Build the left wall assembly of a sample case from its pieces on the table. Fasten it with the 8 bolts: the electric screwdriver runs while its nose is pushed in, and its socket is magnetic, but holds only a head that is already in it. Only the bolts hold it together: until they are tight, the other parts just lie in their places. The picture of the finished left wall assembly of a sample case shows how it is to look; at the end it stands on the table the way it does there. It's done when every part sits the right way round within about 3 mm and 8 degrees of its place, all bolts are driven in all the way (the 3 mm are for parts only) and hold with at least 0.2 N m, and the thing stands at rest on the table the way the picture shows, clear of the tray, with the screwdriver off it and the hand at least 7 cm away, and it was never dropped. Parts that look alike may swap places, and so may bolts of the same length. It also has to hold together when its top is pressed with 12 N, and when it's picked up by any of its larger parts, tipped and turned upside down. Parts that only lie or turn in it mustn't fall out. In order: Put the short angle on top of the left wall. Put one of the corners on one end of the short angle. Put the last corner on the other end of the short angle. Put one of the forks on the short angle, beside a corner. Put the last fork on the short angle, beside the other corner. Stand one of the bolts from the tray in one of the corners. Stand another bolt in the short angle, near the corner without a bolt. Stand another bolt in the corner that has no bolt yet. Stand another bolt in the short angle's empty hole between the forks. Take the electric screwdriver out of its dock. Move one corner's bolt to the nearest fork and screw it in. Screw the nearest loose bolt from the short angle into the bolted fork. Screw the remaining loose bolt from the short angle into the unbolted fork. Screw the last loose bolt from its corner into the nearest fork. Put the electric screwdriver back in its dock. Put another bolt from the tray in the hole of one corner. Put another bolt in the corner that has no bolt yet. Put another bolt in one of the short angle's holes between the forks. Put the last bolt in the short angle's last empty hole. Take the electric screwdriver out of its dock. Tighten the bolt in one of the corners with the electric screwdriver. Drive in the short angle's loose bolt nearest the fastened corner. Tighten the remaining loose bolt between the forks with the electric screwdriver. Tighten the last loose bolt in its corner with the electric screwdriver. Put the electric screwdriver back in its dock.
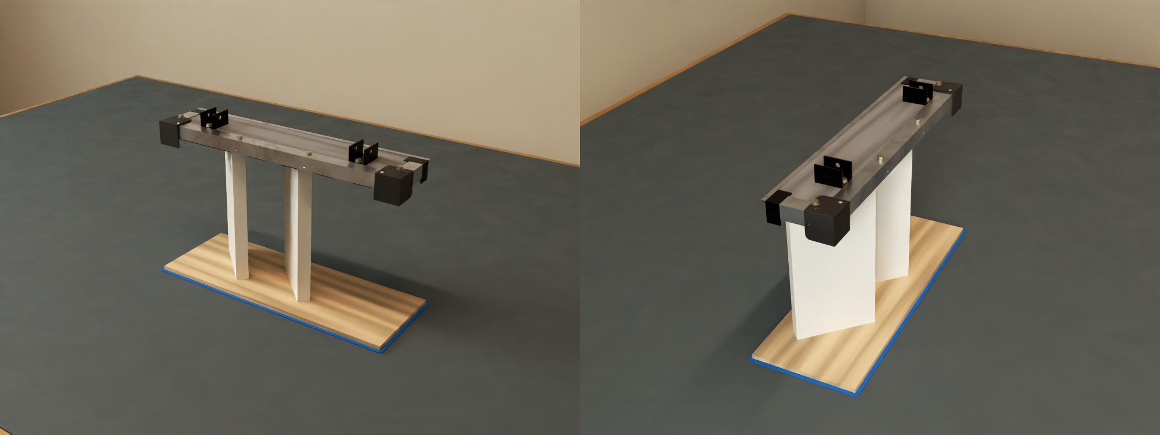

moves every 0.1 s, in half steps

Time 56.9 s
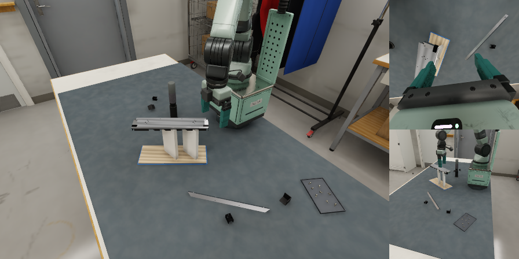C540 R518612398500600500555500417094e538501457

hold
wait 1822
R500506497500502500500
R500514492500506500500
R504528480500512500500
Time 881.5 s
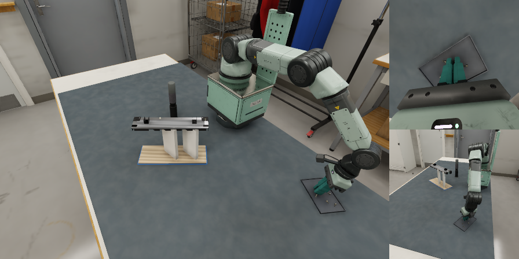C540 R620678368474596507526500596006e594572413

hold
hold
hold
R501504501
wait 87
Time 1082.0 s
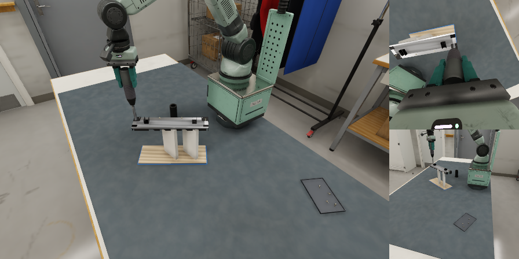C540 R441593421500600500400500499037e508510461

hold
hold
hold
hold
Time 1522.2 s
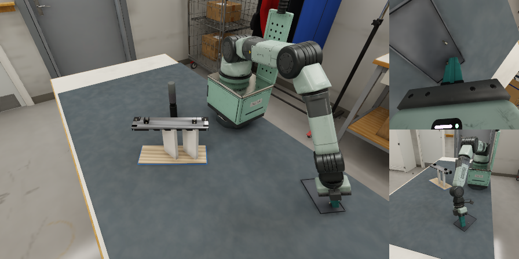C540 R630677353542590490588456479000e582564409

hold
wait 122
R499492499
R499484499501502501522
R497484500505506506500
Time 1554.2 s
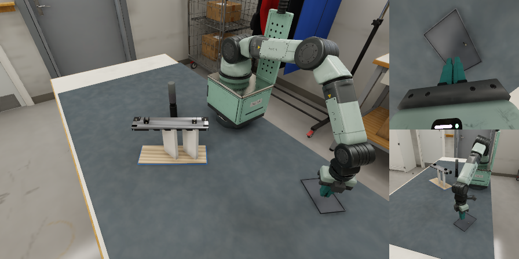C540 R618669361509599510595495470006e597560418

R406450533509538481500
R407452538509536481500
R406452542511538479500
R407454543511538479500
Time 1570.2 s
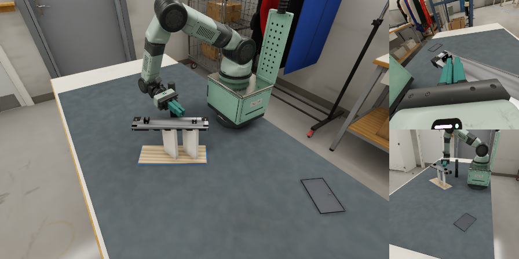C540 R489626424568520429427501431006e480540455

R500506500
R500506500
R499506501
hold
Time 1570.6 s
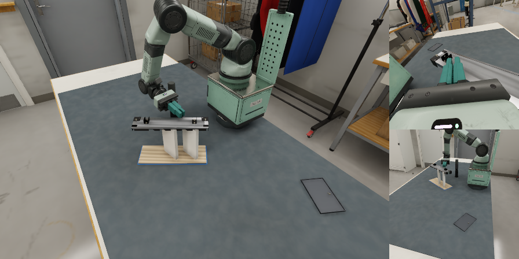C540 R489627424568520429427501431006e480541455

R501502501
R501502501
R500502500
hold
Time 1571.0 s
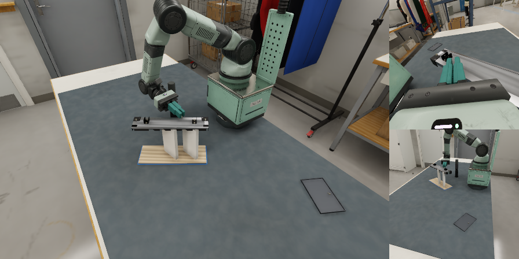C540 R489628424568520429427501431006e479541455

R499502499
R501502499
hold
hold
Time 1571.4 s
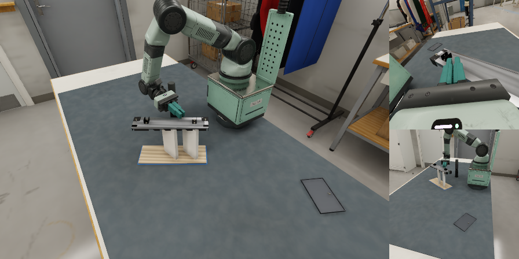C540 R489628424568520429427501431006e479542455

R501500501
hold
R499502501
hold
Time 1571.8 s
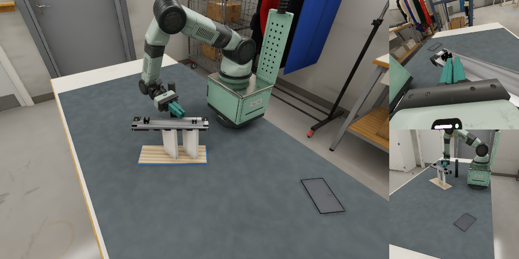C540 R489628424568520429427501431006e479542455

hold
R500502500
hold
R500504500
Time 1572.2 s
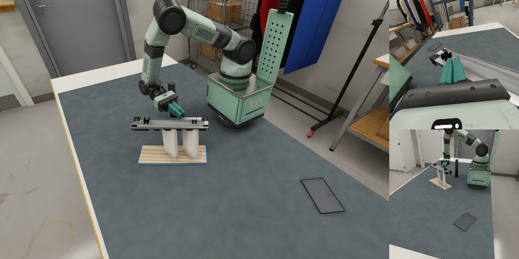C540 R489629424568520429427501431006e479542455

R501504499
hold
R500504500
hold
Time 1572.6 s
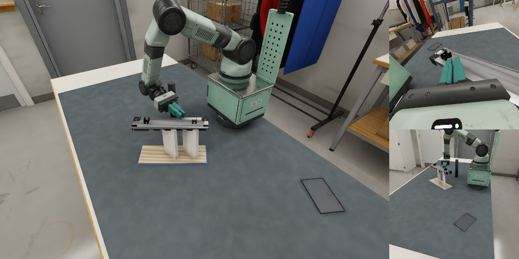C540 R489629424567519429427501431006e479543455

R501504501
R500500500
hold
hold
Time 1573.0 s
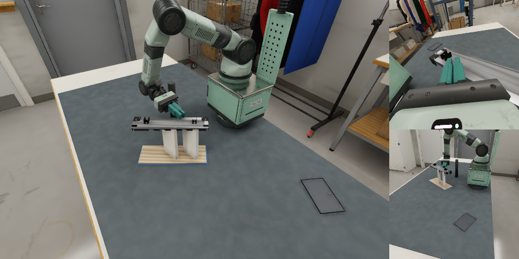C540 R489629424568519429427501431006e479542455

hold
hold
hold
hold
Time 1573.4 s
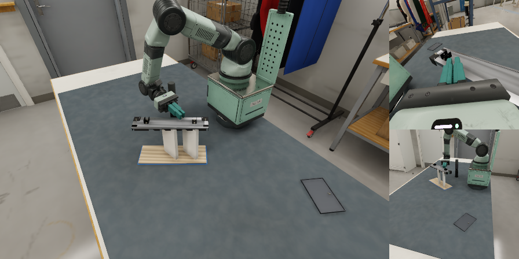C540 R489629424568520429427501431006e479542455

hold
hold
hold
hold
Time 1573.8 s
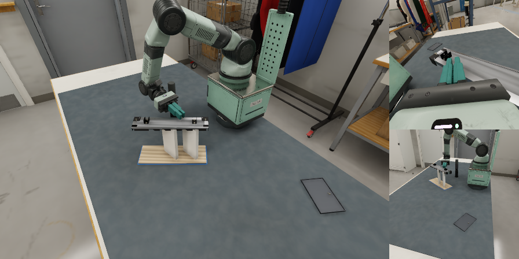C540 R489629424568520429427501431006e479542455

hold
hold
hold
hold
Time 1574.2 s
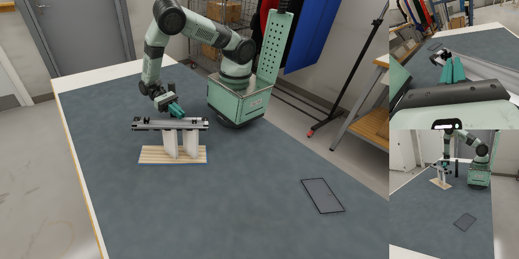C540 R489629424568520429427501431006e479542455

hold
hold
hold
hold
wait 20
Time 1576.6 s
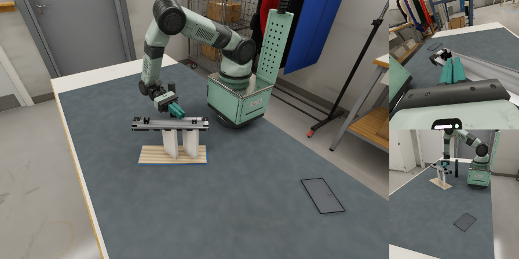C540 R489629424568520429427501431006e479542455

hold
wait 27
R500500500500500500514
R500502500500500500503
hold
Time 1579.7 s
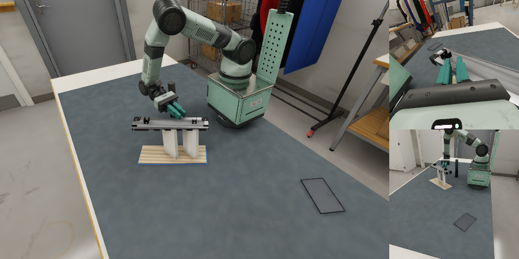C540 R489629424568520429427501431020e479543455

hold
hold
hold
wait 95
R500492503
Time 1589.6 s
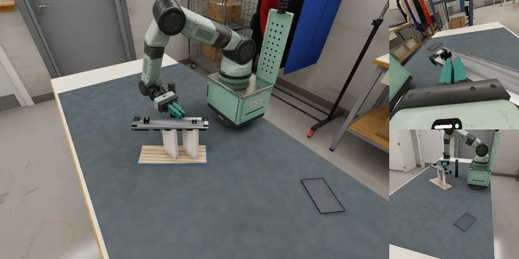C540 R489629424568520429427501431008e479543455

R498482504
R507470507501496501500
R519460509504488504500
R545456508508480509500
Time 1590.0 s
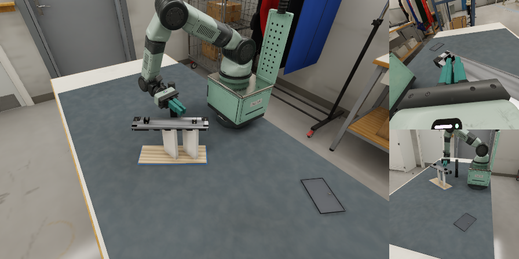C540 R490624425570521432430501429008e482537455

R568462506512472513500
R582470499518466514500
R587476492519466512492
R593484481523468511500
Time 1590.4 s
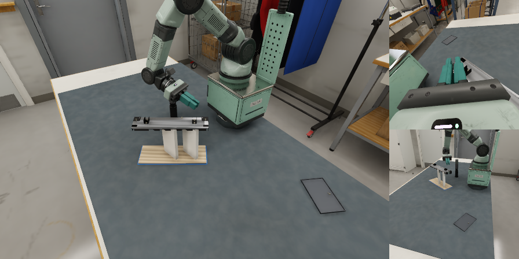C540 R506617425580535451447504416008e496524451

R595492471526472511500e588456464
R598502460530476513500
R599508451532480512500
R598512447532486512500
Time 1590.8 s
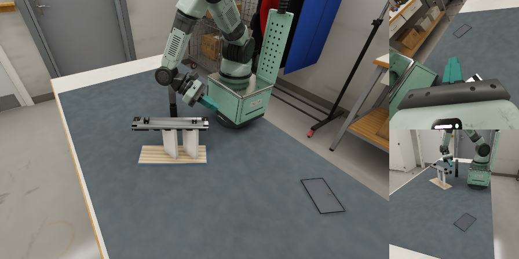C540 R526617418583549474461518410000e514516444

R595514447530490513500
R593516445529494511500
R591520442529498511500
R589524441528502513500e571504465
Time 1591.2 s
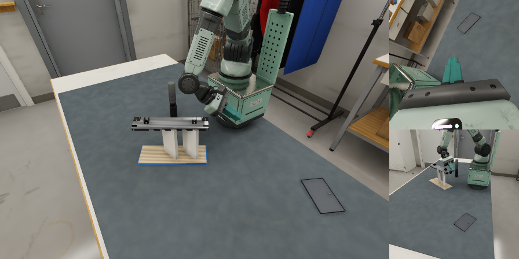C540 R545620407579560490464534413000e529514438

R591528442525504513500
R593534445525506513500
R589538449523508511500
R589538452522510512500
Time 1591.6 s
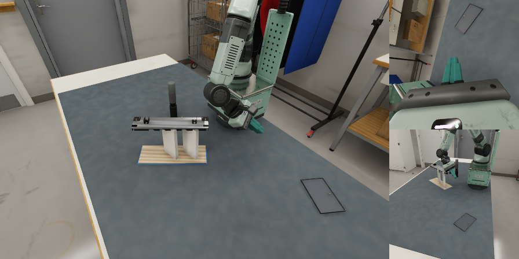C540 R564627396573568500457546422000e543517431

R592538452521512511500
R595538453521514511500
R594538455521514511500
R597540458521516511500e572534475
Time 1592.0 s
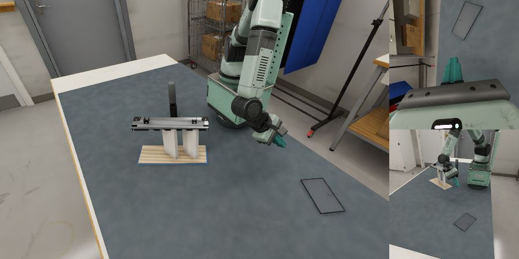C540 R584635386568573505447553434000e555523425

R598544463518518511500
R598548463518520511500
R596550460519520509500
R594552461519522509500
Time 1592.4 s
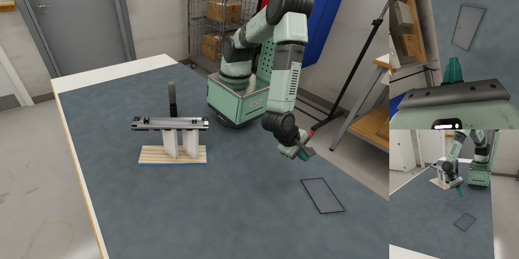C540 R604645379563578507435557449000e570532420

R595554465519526509500
R595558465519528509500
R590560465519528509500
R584564465519530509500e567574491
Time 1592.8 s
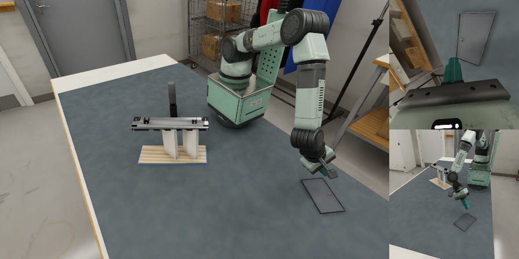C540 R624657371558581508424558471000e583545417

R571564468518530508500
R554562476512524505500
R531552483507514502500
R513540491504508502500
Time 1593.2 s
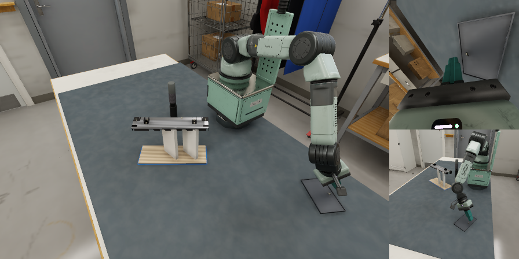C540 R635669367556583507418556490000e592559415

R506528497
R501518499
R500512500
R500508500
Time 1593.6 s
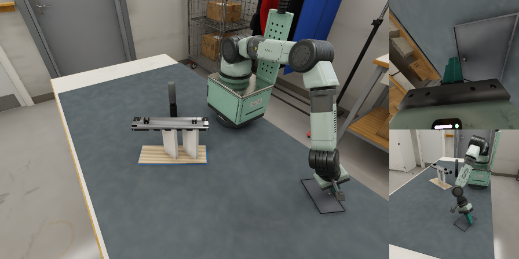C540 R636674366556583507418556491000e593563414

hold
hold
hold
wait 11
R499504499
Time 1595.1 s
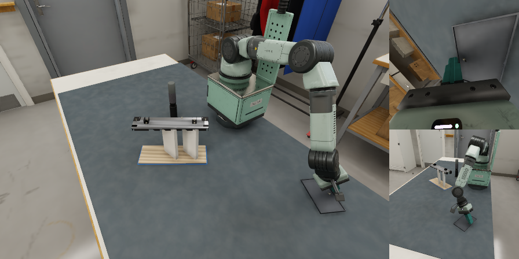C540 R636674366556583506418556491000e593563414

R497506500
R497508500
R499508499
R499508499
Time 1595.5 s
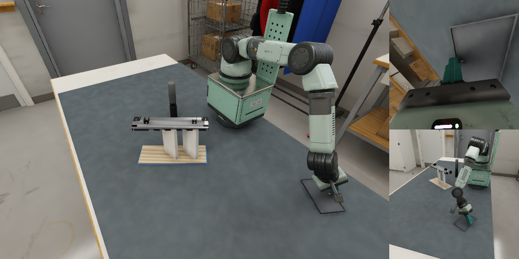C540 R636676366556583507418556491000e592565414

R499506499
R497506500497500500500
R497506500
R496504501500500500500
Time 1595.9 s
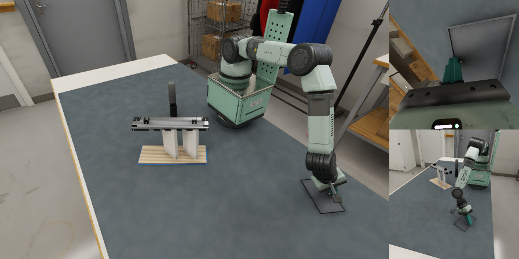C540 R635677366556583506418556491000e592565413

R496502498
R494500500
R494498500
R492498500
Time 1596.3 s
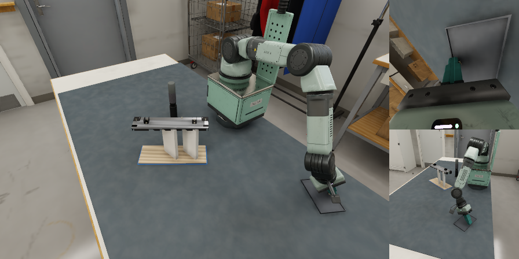C540 R634677366556583506418556491000e591565413

R492500500
R493500498
R494500497
R493500498
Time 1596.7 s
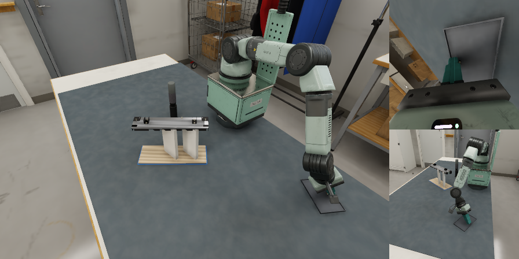C540 R632677365556583506418556491000e591565413

R493500501
R494500500
R494500500
hold
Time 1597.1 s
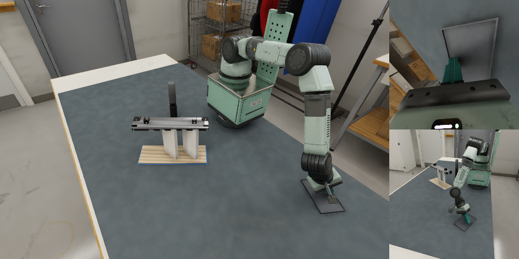C540 R631677366556583506418556491000e590565412

hold
R503496500
hold
hold
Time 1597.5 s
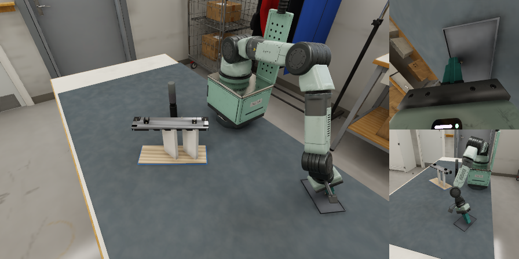C540 R632676366556583506418556491000e590564413

R500500500
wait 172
R500494500
R499488499500498500522
R499486501494488500500e505492506
R499490501489476499500
